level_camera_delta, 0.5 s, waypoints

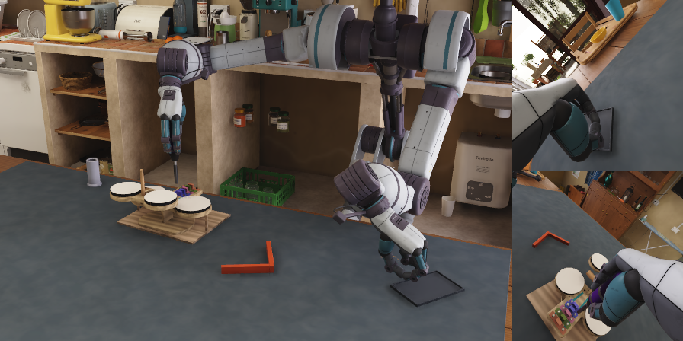R -233 569 1643, 1 100 -1, -10 -1 -99, 24, tips 22 36 153, 33 80 154, 9 82 154. L 352 743 1210, 15 98 9, -81 7 58, 0, tips 24 -50 133, 28 -66 135, 9 -54 84. Base. Camera 1547, 0 37 93, 100 0 0

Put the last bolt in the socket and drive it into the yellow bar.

R500498500500500500485t501526491i498490497m500484494 L466478516512538486500t501498499i500502499m500500501 B500500500
